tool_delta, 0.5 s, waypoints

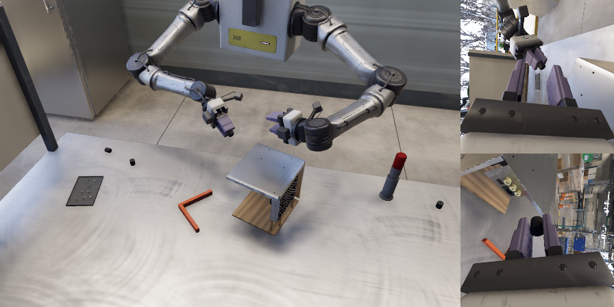R -12 723 993, 51 37 -77, 12 -92 -37, 19. L 134 652 934, -61 28 74, 28 95 -13, 34. Base. Camera 960, 0 64 77, 100 1 0

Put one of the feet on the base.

R570552505464512488482 L493498527531504515500 B500500500
